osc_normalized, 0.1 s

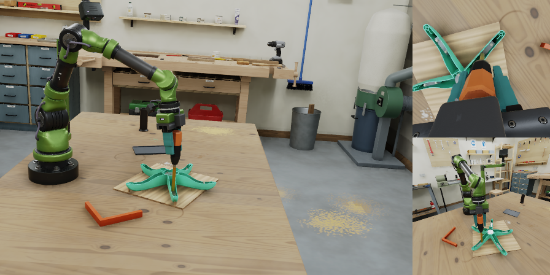R 432 -105 171, 15 -9 -98, -46 -89 1, 36. Camera 527 -1404 626, 1 95 -30, 100 2 7

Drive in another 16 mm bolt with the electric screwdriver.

[0.000, 0.000, 0.000, 0.000, 0.000, 0.000, 0.45]
